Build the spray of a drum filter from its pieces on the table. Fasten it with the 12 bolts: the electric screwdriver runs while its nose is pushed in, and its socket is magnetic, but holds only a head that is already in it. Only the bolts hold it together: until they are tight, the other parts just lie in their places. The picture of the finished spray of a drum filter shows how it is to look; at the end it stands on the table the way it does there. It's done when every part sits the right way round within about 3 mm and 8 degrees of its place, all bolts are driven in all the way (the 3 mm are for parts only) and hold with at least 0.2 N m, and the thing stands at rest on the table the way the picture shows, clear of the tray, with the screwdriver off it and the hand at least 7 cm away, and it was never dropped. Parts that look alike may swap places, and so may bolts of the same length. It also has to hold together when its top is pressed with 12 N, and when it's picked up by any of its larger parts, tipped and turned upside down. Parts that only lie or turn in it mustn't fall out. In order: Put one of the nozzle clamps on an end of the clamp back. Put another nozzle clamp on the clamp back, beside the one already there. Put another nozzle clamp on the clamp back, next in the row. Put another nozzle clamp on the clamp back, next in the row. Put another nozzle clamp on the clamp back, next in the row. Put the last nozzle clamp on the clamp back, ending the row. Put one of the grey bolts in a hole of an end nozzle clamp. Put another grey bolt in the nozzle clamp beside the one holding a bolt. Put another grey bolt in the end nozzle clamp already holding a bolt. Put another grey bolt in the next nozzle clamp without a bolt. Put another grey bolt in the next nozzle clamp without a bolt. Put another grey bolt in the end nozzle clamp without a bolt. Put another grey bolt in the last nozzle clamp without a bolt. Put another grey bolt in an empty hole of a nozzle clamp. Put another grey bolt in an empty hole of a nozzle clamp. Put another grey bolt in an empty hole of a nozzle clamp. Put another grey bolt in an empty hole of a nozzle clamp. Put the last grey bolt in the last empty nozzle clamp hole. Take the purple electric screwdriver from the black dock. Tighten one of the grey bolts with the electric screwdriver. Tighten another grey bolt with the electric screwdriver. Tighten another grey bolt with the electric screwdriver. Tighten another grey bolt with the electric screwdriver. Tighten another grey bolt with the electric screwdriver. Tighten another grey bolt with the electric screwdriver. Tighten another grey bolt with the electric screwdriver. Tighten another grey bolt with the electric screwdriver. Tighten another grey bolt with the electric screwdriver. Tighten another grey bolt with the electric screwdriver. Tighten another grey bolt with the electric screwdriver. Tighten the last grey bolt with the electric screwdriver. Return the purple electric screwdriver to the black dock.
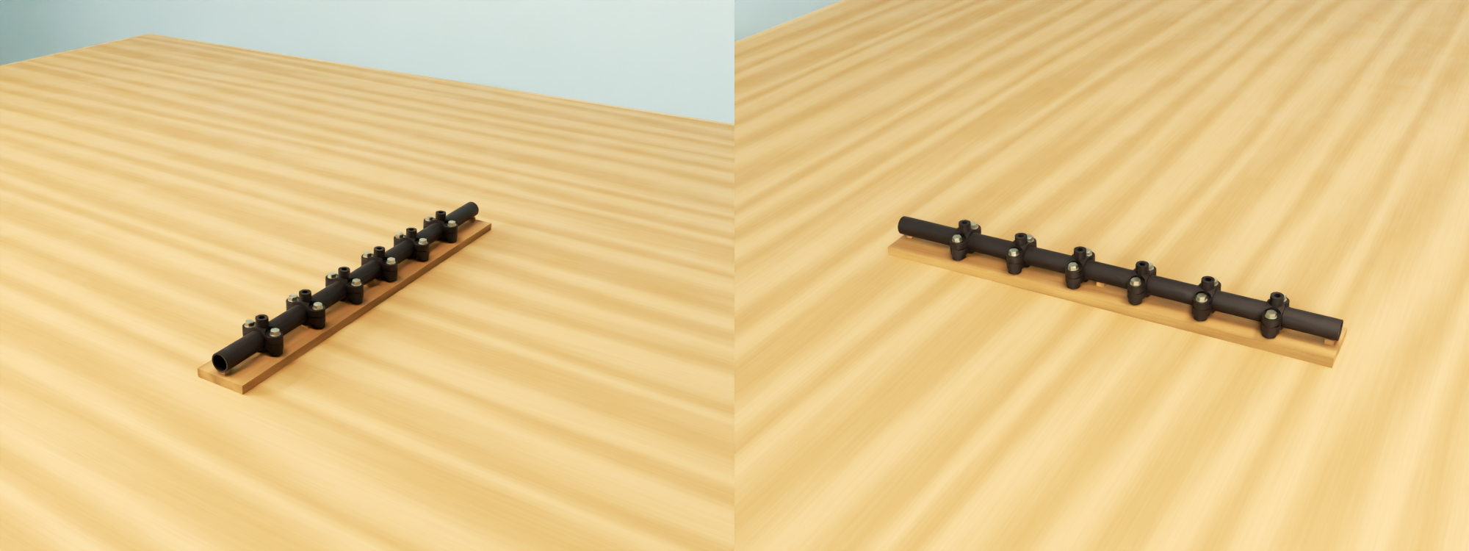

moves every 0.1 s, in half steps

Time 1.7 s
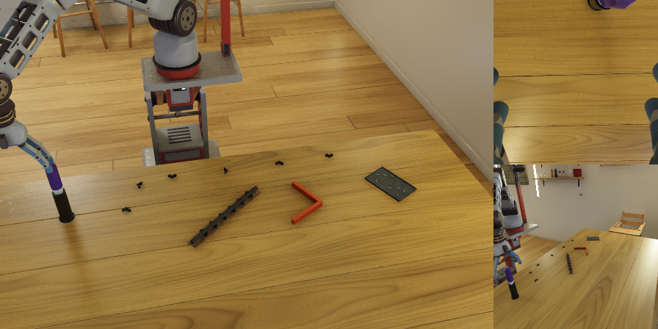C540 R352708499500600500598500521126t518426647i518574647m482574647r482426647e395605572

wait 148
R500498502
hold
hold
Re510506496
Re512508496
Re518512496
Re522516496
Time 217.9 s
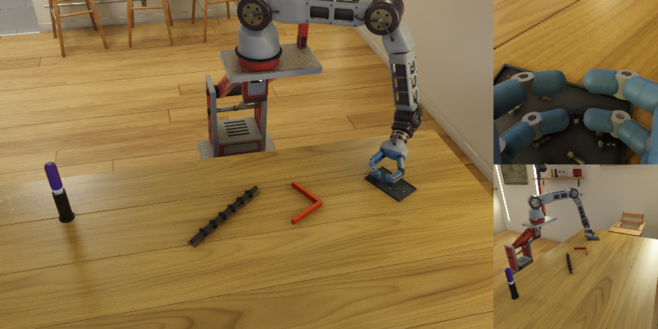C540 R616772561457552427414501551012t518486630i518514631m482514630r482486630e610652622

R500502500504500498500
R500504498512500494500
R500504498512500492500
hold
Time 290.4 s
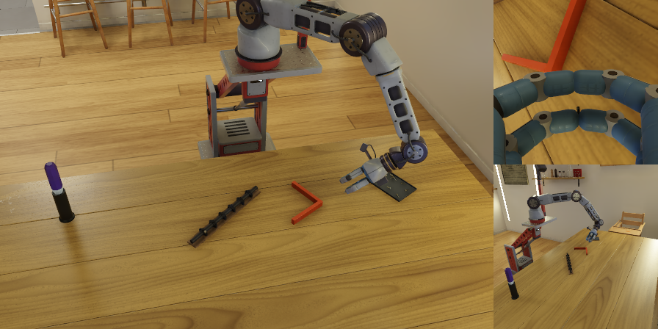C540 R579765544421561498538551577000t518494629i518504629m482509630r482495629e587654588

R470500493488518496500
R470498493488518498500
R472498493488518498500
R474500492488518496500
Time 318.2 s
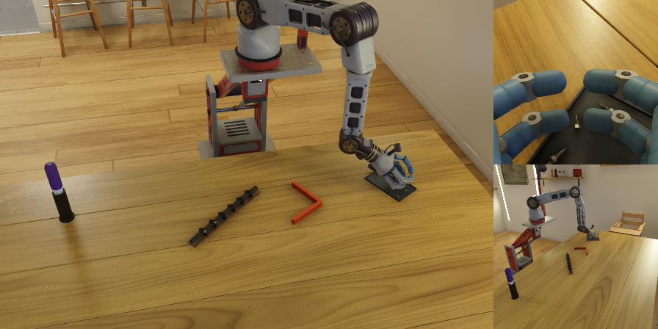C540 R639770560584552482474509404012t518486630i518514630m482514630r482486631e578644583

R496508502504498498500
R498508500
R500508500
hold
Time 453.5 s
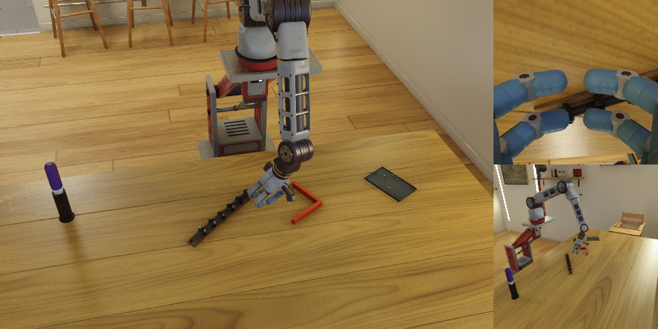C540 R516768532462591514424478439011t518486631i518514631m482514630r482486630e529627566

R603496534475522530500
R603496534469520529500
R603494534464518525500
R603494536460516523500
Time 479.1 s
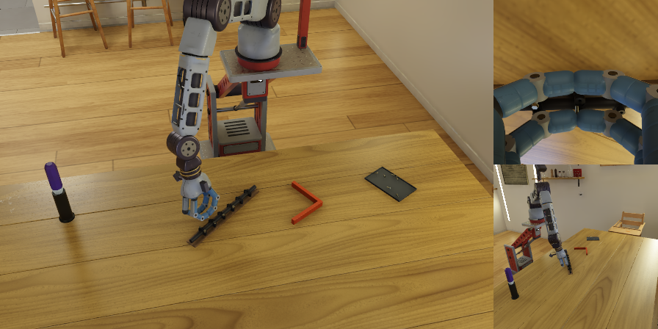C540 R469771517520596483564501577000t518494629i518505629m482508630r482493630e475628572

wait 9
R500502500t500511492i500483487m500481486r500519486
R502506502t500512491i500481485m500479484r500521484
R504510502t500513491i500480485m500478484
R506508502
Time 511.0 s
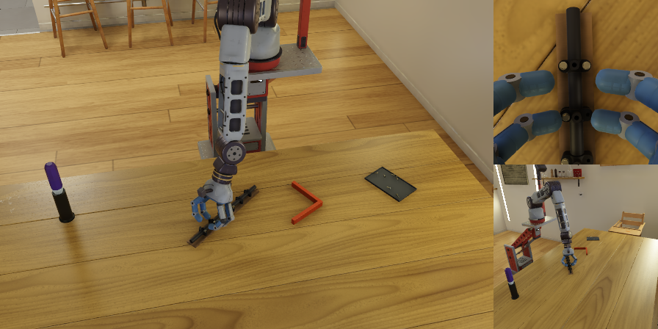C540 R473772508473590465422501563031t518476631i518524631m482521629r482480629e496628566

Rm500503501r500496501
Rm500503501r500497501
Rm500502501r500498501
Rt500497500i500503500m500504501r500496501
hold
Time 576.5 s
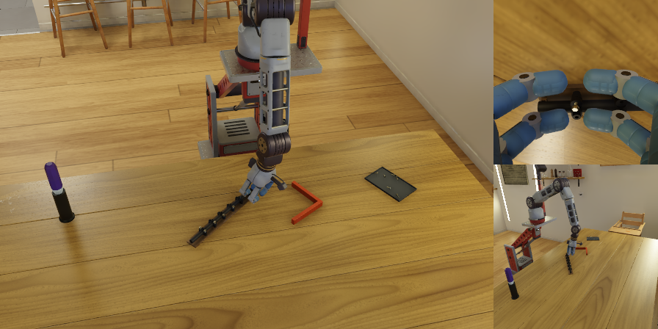C540 R509771542480597515438499422011t518486630i518514631m482514631r482486631e520623567

R500452500496500500500
R500460498496500500500
R500478500
hold
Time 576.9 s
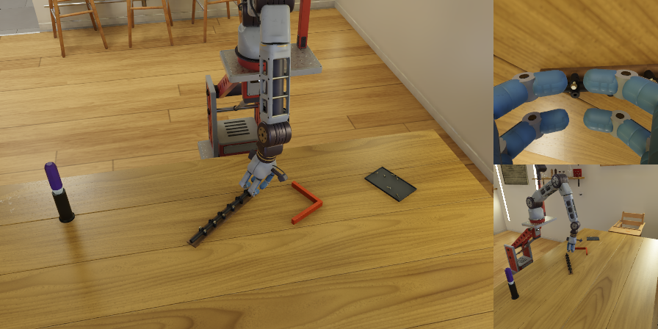C540 R509764542480597513438498422011t518486630i518514631m482514631r482486631e519616570

hold
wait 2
B500503500
B500512500
R500500500 B500526500
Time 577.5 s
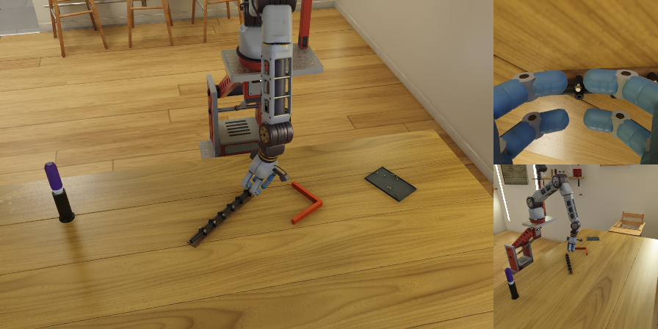C540 R511764542480597513438498422011t518486630i518514631m482514631r482486631e521616570

B500542500
B500554500
B501562499
B501565499
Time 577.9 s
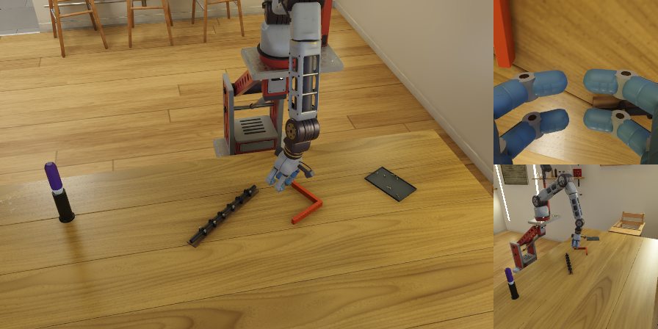C540 R532764547480597513437498422011t518486630i518514631m482514631r482486631e540616575

B500565499
B500560500
B501551500
B500539500
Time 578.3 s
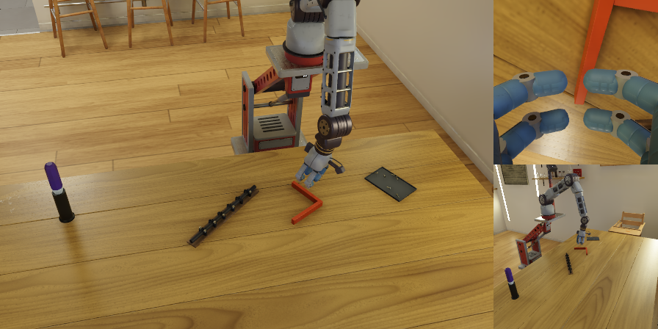C540 R555764552479597513437497422011t518486630i518514631m482514631r482486631e564616580

B500525500
B500511500
hold
hold
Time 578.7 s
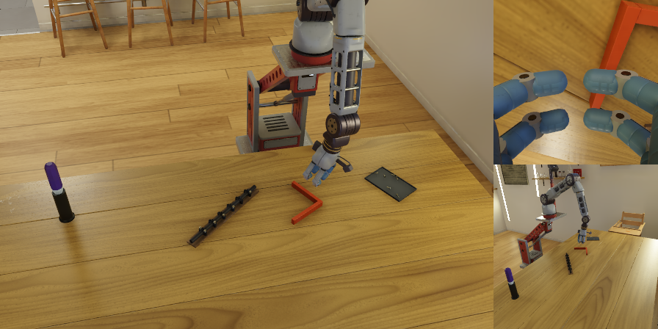C540 R559764553480597513437498422011t518486630i518514631m482514631r482486631e570616581

hold
hold
hold
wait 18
R500494500
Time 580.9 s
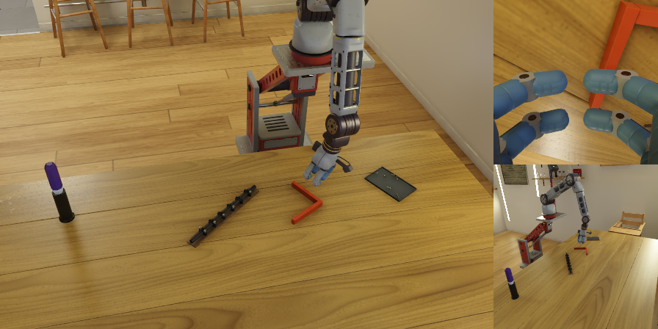C540 R559764553480597513437498422011t518486630i518514631m482514631r482486631e570616581

R502488500500498500500
R506484502498490500500
R512484504496480500500
R522486508490468498500
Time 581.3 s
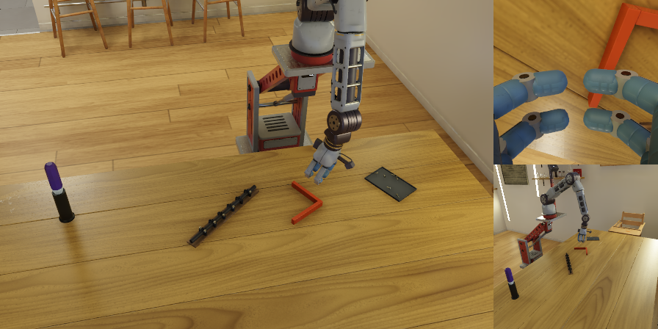C540 R560762553479597511443497418011t518486630i518514631m482514631r482486631e571613583

R536490511486458492500
R556500517480458480500
R568506519476464470500
R560506521481476468500
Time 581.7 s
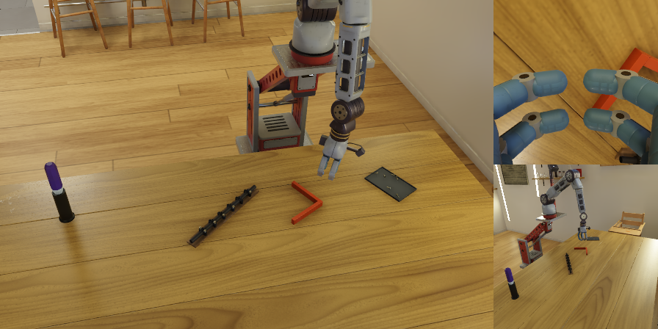C540 R570761555489599493466490407011t518486630i518514631m482514631r482486631e574608586

R542502513486486474500
R530502508490494478500
R530504510492496478500
R530504512492496478500
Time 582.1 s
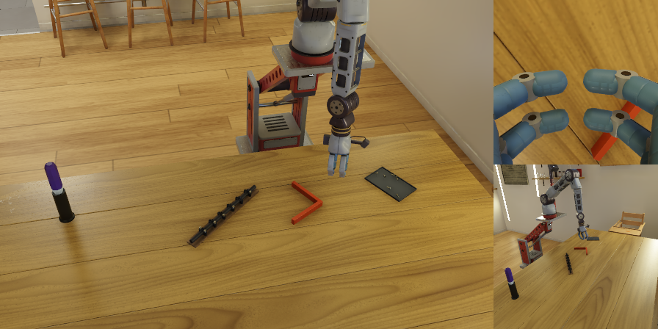C540 R579761557506599485471488405011t518486630i518514631m482514631r482486631e573607587

R530502510492494476500
R544502513491484464500
R560502515489472452500
R564504521489460446500
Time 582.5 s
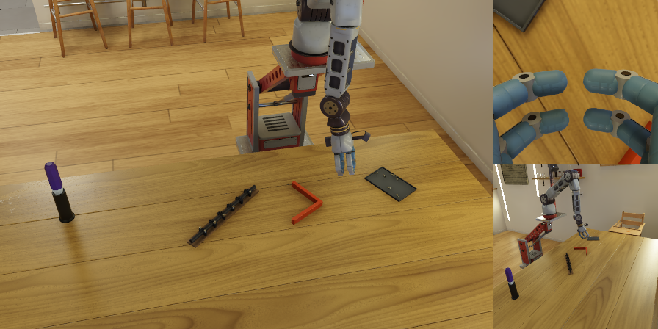C540 R588762560531593481478487403011t518486630i518514631m482514631r482486631e568609585

R562504521491450446500
R554502523495444448500
R550502523497440452500
R544502523499436456500
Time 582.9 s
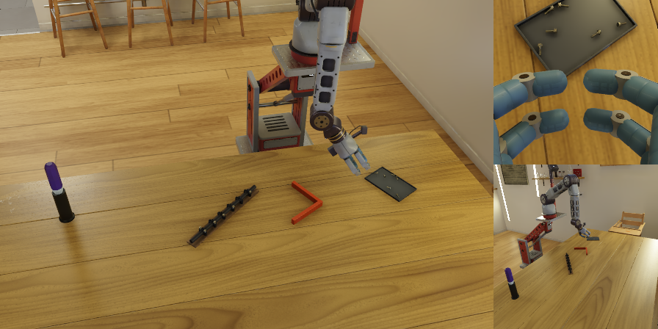C540 R601761565565576495510485402011t518486630i518514631m482514631r482486631e560620579

R542504523501434460500
R534504521501432466500
R530506518500430472500
R528506516500428480500
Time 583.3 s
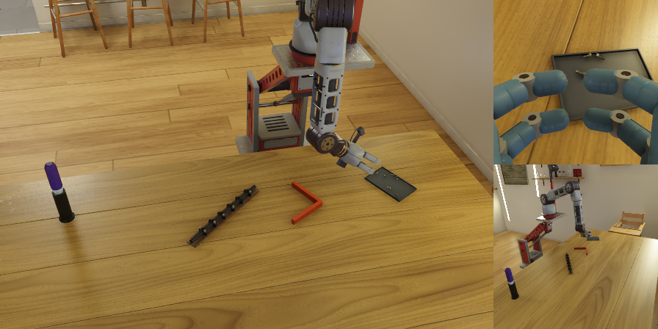C540 R608761570576559529549478416011t518486630i518514631m482514631r482486631e561633574

R528508516502426488500
R526508514502426494500
R526508512502424498500
R524506510502426502500
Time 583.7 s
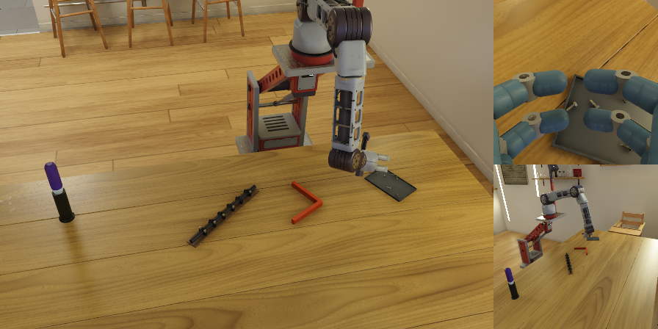C540 R613763574554554564583475450011t518486630i518514631m482514631r482486631e575642572

R524508508504426508500
R524508508504426514500
R526508506504426518500
R526508506502430520500
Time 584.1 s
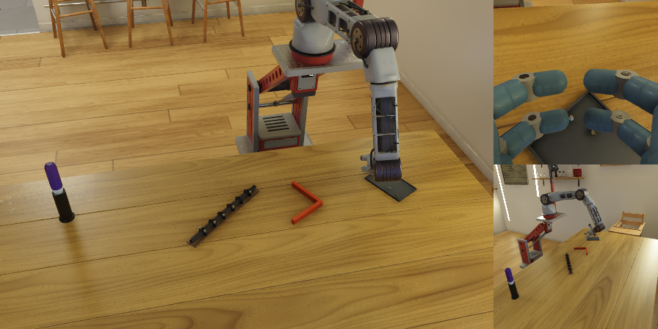C540 R617764577511555583599483498011t518486630i518514631m482514631r482486631e594651575

R526510506502436522500
R522508504500446520500
R518510502500458518500
R510510500500474512500
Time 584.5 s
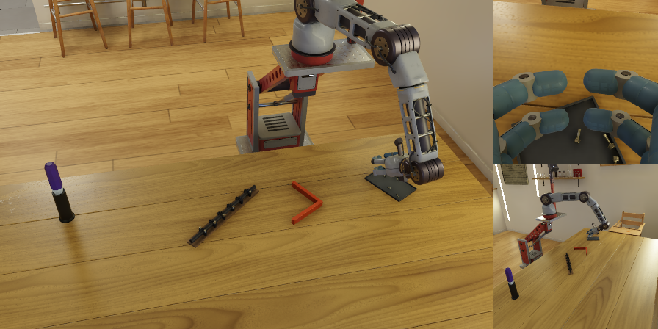C540 R620766578472553580594497535011t518486630i518514631m482514631r482486631e611659580

R506508502500486508500
R502504502
R502502500
hold
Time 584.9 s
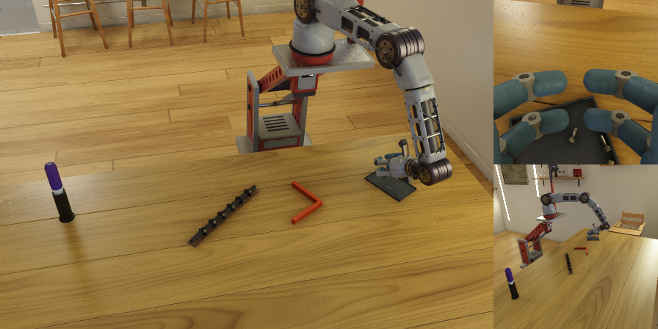C540 R620767578465552578591500541011t518486630i518514631m482514631r482486631e614661582

hold
hold
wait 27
R500502498500506500500
R502506494500512500500
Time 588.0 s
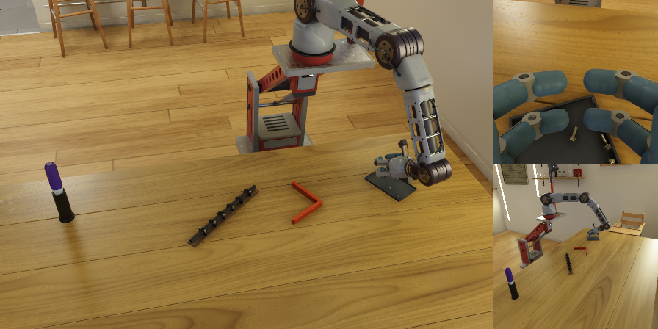C540 R620767577467552579592500539011t518486630i518514631m482514631r482486631e613661581

R502508490500516500500
R502508490500516500500
R502508490500516500500
R500508490500516500500
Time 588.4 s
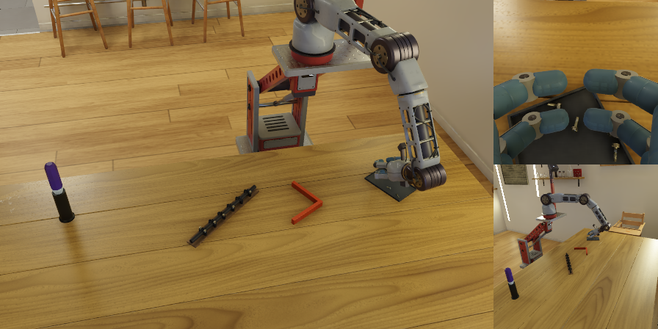C540 R621769575476552582596500528011t518486630i518514631m482514631r482486631e610664580

R500508488500518500500
R500506488500518498500
R502506488500518498500
R502504490500518500500
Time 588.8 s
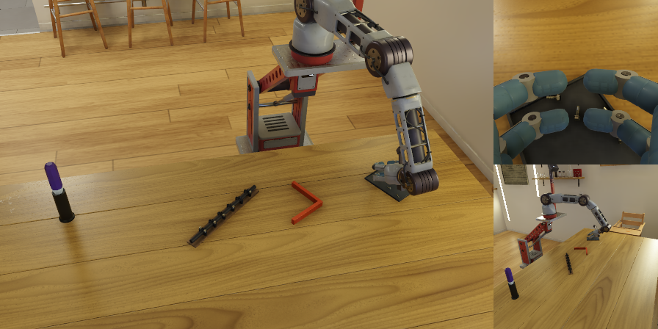C540 R622770573487552584599500516011t518486630i518514631m482514631r482486631e606666578

R502504490500518500500
R502506494500514500500
R500510498
R500510502
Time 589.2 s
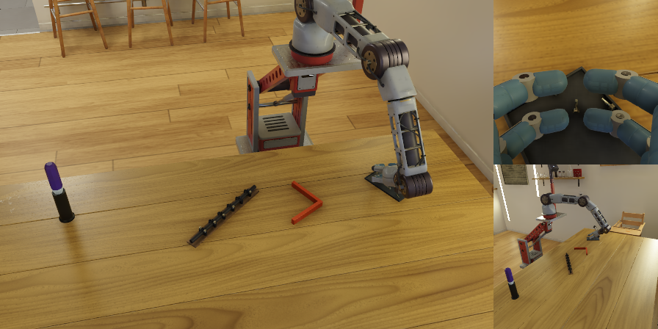C540 R622771572493552585600500508011t518486630i518514631m482514631r482486631e603668577

R500508502
R500506500
hold
R500504500
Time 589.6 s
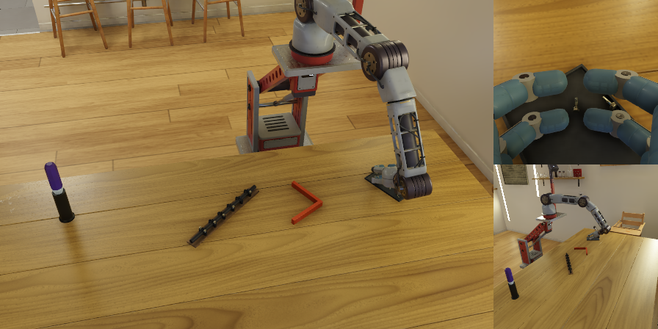C540 R622772572493552585600500509011t518486630i518514631m482514631r482486631e603669577

hold
R500504500
R500500500
hold
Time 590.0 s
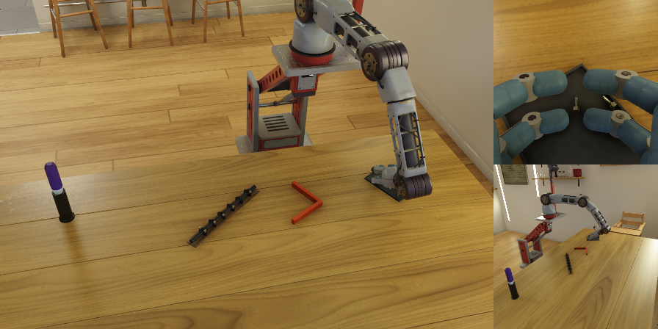C540 R622773572493552585600500509011t518486630i518514631m482514630r482486630e603669577

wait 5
R500498500
R500498502
R500498508
R498498514
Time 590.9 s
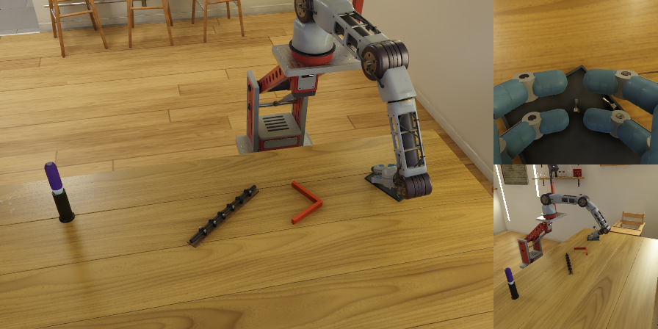C540 R622772573493552585600500509011t518486630i518514631m482514630r482486630e603668577

R498498516
R500500514
R502504504
hold
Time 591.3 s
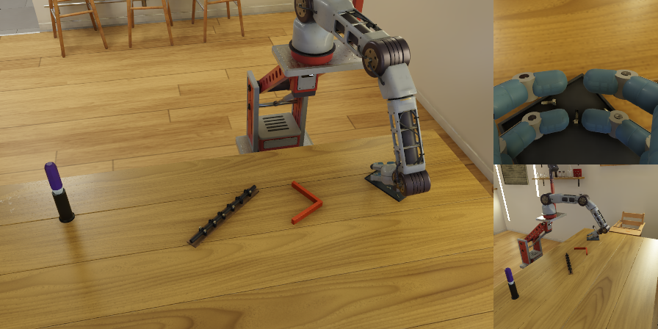C540 R622772575493553585600499508011t518486630i518514631m482512630r482486630e604666577

R500504498
Rm500503502
hold
Rm500504502
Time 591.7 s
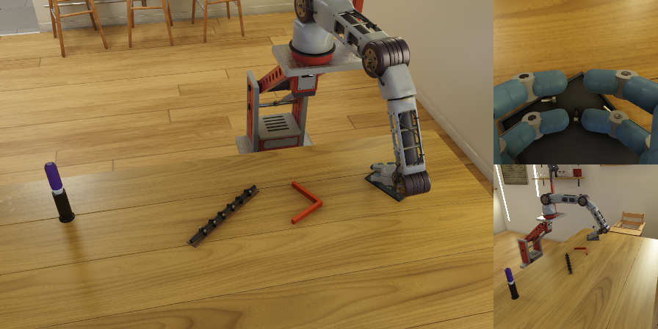C540 R622772575493553585600499508011t518486630i518514631m482512630r482486630e604666577

hold
Rm500504502
Ri500499500m500503502
Rt500504500i500496500m500498501r500504500
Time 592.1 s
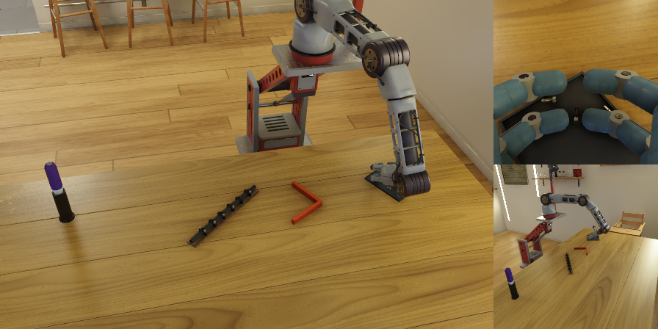C540 R622772575493553585600499508011t518486630i518514631m482513630r482486630e603666577

Rt500505500i500495499m500496500r500505500
Ri500495500m500495500r500505500
Rt500504500i500495500m500495500r500505500
Rt500503500i500495500m500496500r500505500
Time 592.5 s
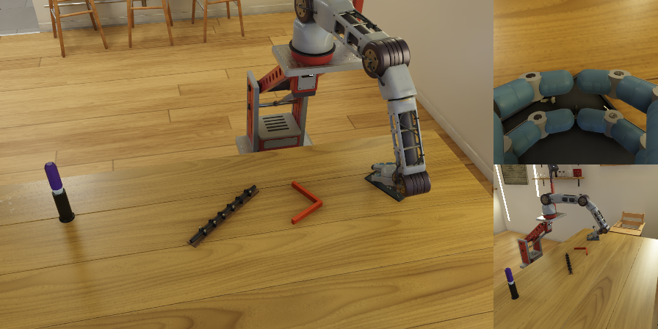C540 R622773575493553585600499508001t518491630i518508631m482508631r482491631e604667577

Rt500503500i500496500m500501500r500500499
Rt500499500i500499499m500498499r500502499
Rt500501498i500496497m500495497r500504497
Rt500502498i500495496m500494497r500506497
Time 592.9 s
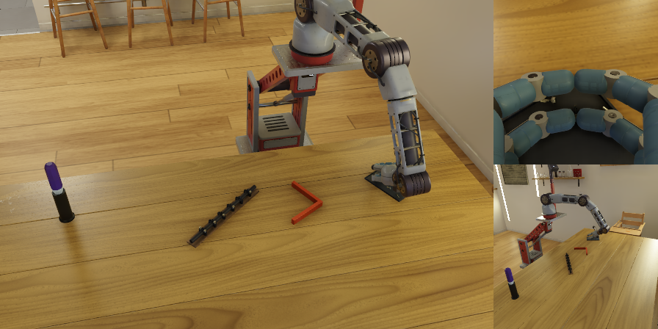C540 R622773575493552585600500509000t518492630i518506630m482508631r482492631e604667577

Rm500494497r500506497
R496500500i500496498
R488500498
R482500498
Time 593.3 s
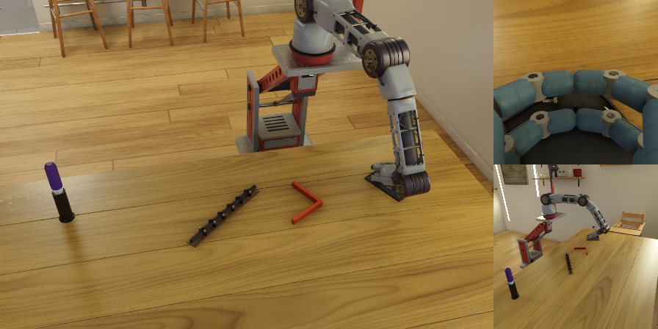C540 R621772575493552585600500509000t518493630i518505630m482507630r482492630e603666577

R480500500502500502500
R486500502i500497498m500496498r500504498
R492500500t500499500i500501500m500499499r500501499
Rt500497501i500504501m500503500r500498500
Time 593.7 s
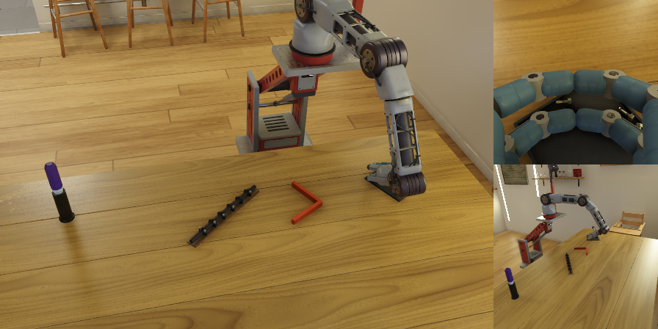C540 R618772575493552585600500508000t518492630i518506630m482507630r482492630e602666576

Ri500505501m500504500r500497500
Rm500504501
Ri500501500m500501500r500499500
Rt500497500i500503500m500503500r500497500
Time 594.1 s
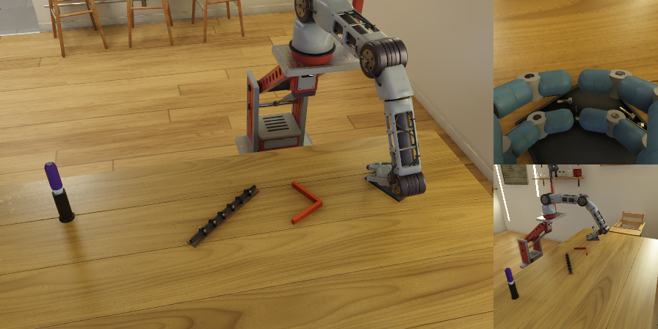C540 R618772575492552585600500509004t518490631i518510631m482510631r482490630e602666576

Rt500496500i500504500m500504500r500496500
hold
hold
hold
hold
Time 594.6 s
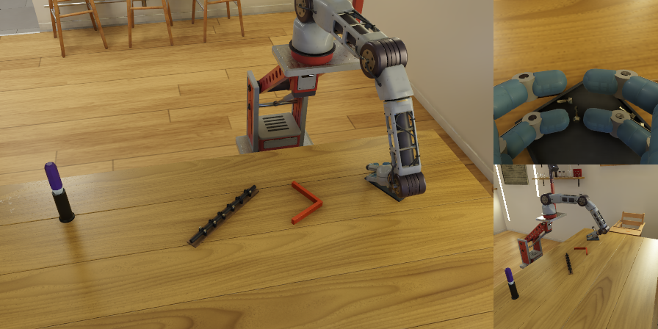C540 R618772575492552585600500509012t518486631i518514631m482514631r482486630e602666576

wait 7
R500502502
hold
R500502502
R500502500
R500504500
R500506500
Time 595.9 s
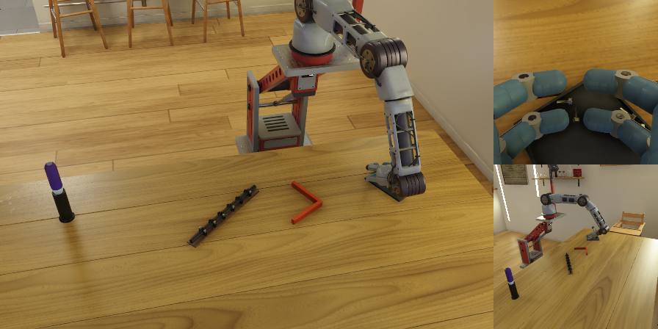C540 R618773575492552585600500509012t518486631i518514631m482514630r482486630e602667576

R500500500
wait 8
Rm500500501
hold
hold
R500502500502500500500
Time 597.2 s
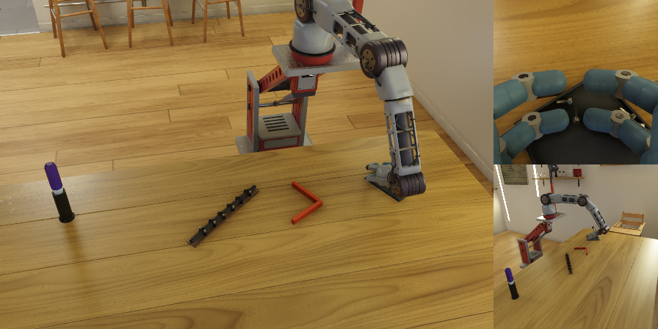C540 R618773575492552585600500509012t518486631i518514631m482514631r482486630e602666576

R500504500504500500500t500504500i500496500m500497500r500503501
Rt500505500i500495500m500495500r500505500
Rt500505500i500495500m500495500r500505500
Rt500504500i500494500m500495500r500505500
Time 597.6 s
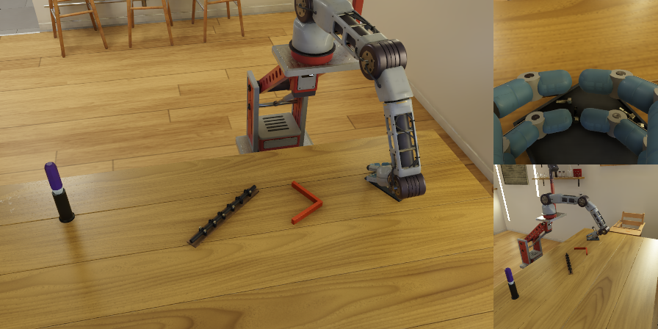C540 R618773575493550586600500509003t518490631i518510631m482511631r482489630e602668576

Rt500504500i500495500m500495500r500505500
Rt500504500i500496500m500499500r500500501
Rt500499499i500498498m500499499r500501499
Rt500501498i500495496m500496497r500504497
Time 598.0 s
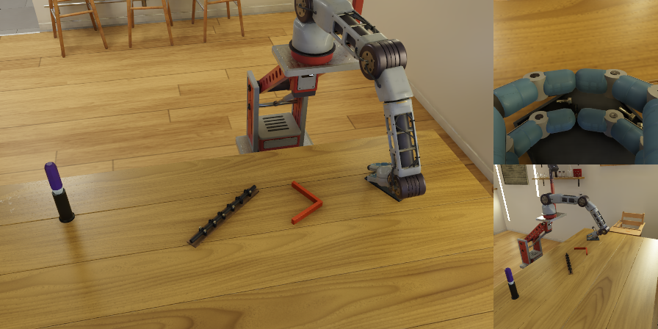C540 R618773575493550586600500509000t518493631i518507632m482509631r482492631e602668576

Rt500502498i500494496m500494497r500506497
Rt500503498
Rm500495498r500504498
Rr500504498
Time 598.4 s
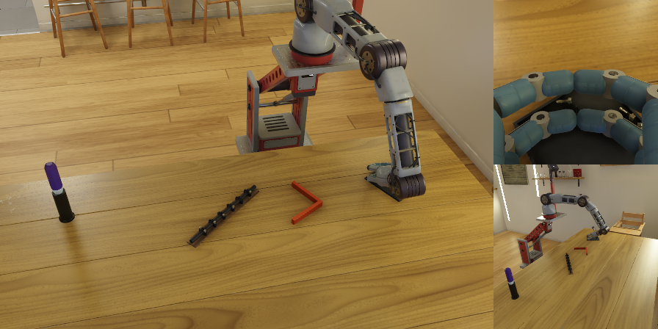C540 R618773575493550586600500509000t518493630i518505630m482508630r482493630e602668576

Rt500502499
R498500500
hold
Rt500503498i500495497r500505497
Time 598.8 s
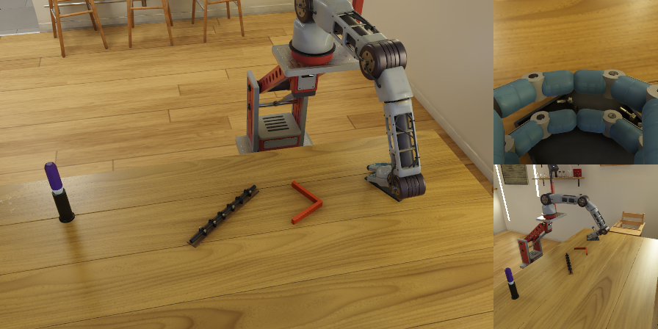C540 R618773575492550586600500509000t518493630i518505630m482507630r482493630e601668576

R500498502i500494497m500494497
R500494502t500504498i500493496r500506497
R502494500m500493496r500507496
hold
